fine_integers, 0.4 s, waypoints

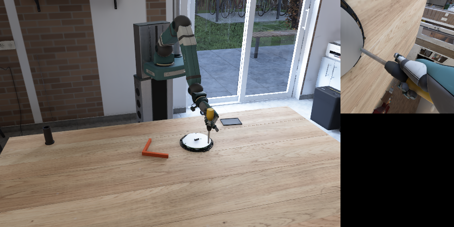R 717 -161 135, 55 -71 -44, 74 66 -15, 0, tips 65 96 79, 22 32 71, 4 29 68. Base. Camera 1623 -928 803, -76 47 -45, 53 85 -1
71690,-16088,13479,7635,19496,-6771,0,6462,9622,7861,2187,3174,7122,434,2897,6834,0,0,0

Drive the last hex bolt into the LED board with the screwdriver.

71649,-16505,12920,7578,19468,-6859,0,6465,9557,7963,2178,3355,6374,536,3448,5779,2,0,-1
